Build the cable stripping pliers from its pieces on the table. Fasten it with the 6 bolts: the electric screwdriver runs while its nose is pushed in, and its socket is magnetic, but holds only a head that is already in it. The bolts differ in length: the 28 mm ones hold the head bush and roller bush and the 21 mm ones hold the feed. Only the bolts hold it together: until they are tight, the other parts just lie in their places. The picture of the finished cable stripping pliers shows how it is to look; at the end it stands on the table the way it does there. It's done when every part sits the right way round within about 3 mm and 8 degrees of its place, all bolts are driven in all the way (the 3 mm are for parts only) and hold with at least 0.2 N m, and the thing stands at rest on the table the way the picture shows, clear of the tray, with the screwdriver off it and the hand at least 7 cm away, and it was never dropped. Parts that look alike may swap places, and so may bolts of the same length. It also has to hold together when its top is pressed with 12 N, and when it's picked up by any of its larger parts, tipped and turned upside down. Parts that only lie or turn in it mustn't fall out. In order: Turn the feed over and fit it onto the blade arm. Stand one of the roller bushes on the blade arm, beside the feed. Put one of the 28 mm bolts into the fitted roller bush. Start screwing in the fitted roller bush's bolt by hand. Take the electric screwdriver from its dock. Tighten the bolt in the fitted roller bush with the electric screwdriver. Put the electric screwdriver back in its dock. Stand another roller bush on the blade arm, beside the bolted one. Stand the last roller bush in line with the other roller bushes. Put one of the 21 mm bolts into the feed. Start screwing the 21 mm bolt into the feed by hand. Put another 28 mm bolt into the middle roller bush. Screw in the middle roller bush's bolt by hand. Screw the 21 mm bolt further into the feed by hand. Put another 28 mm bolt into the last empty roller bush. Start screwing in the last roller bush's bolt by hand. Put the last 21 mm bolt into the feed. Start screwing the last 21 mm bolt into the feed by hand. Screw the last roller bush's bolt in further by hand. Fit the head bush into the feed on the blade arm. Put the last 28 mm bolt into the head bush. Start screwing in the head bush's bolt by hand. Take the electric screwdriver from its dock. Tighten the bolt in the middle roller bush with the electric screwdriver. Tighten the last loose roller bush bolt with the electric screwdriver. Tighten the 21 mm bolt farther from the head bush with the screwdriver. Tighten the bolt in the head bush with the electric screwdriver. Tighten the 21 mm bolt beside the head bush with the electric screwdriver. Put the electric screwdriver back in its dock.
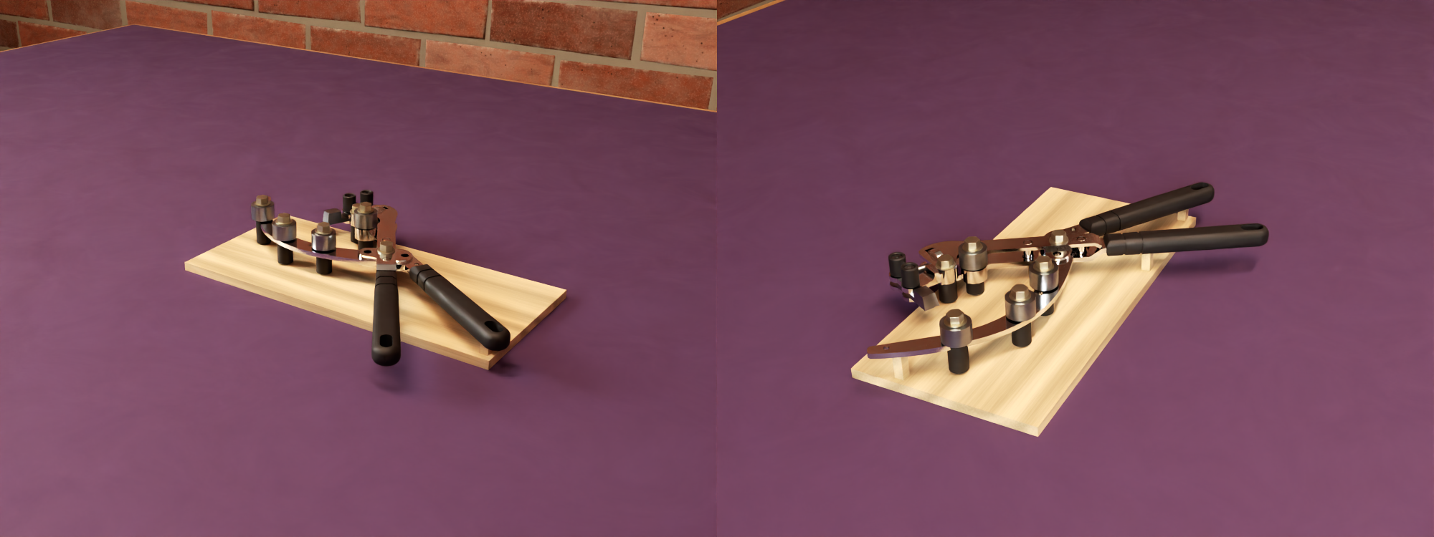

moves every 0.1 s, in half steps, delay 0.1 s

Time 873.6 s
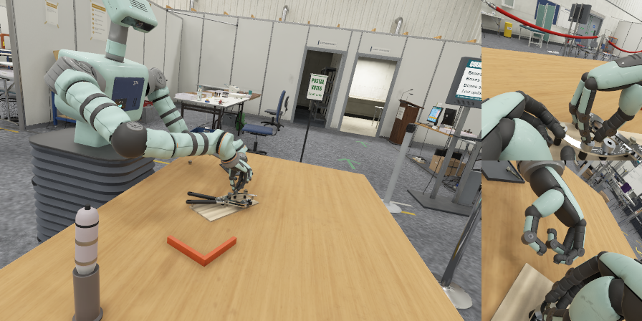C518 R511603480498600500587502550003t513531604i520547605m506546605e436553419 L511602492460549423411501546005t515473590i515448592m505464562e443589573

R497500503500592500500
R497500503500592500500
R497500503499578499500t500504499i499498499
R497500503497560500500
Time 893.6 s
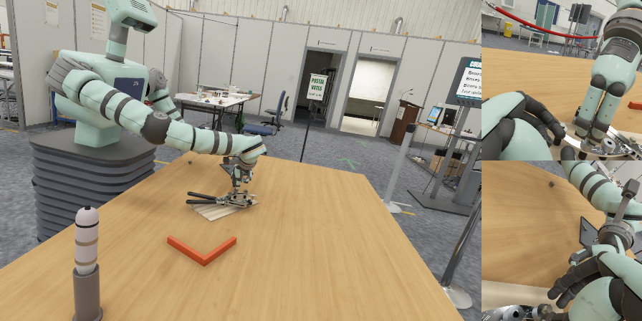C518 R511602481499600499488501599014t512526605i520552606m506552605e447548439 L511602492460549423411501546005t515473590i515448592m505464562e443589573

R497504500
hold
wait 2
Rt500506500i500494500m500496501
hold
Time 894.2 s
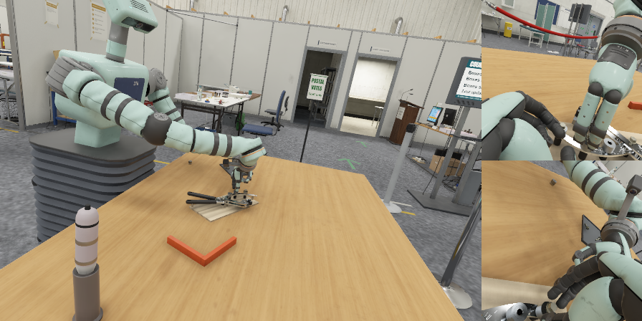C518 R511603481499600499487501599013t512526605i520552606m506552605e447548439 L511602492460549423411501546005t515473590i515448592m505464562e443589573

Rm500495500
Rt501505499i499497499m499498499
R494498500500510500500
R496498499500528500500t501505498i499496499m500498499
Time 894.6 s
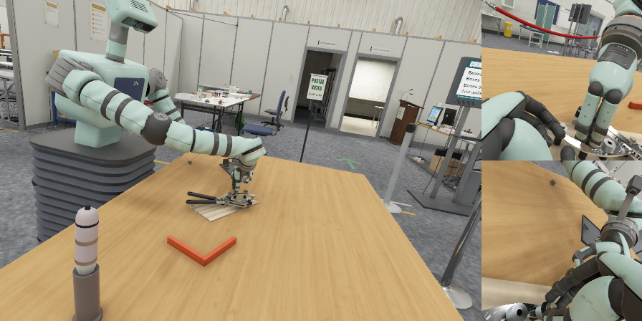C518 R511603481499600499489501599005t512531605i520548606m505548605e447549438 L511602492460549423411501546005t515473590i515448592m505464562e443589573

R497498500500552500500t501504499
R497498500500576500500t501505499e469502428
R496498499499588499500t501505499
R496500499500590500500i500498499
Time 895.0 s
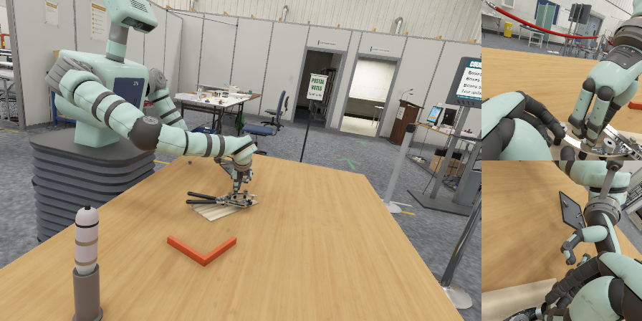C518 R511603480498600498534503594003t512531605i520546606m506547605e441548423 L511602492460549423411501546005t515473590i515448592m505464562e443589573

R496500502501590499500t501503499
R497500503501590499500i500499499
R497500503501590499500t501502499m500499500
R496500502501590499500
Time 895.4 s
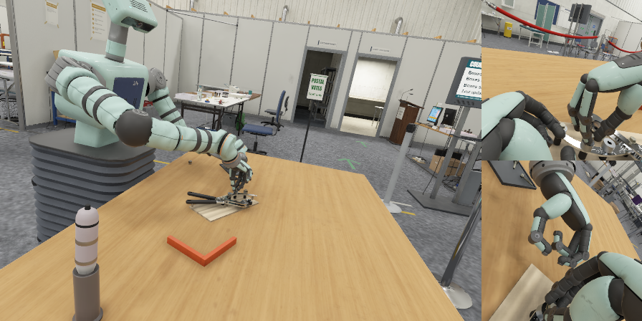C518 R510603480497600499586503551003t512532605i520546605m506547605e439545418 L511602492460549423411501546005t515473590i515448592m505464562e443589573

R497498503501592499500
R499498501499592499500t501504499i499498500
R499500501499582499500t501505499m500498499
R497500503499564499500i499497499
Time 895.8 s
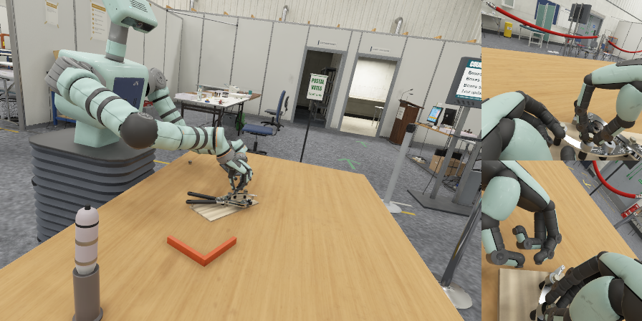C518 R510603480498600501600502493003t512532604i520546605m506547605e441548423 L511602492460549423411501546005t515473590i515448592m505464562e443589573

R497500503499540499500
Rt501503499i500498499m500499500
R497500500500504500500
hold
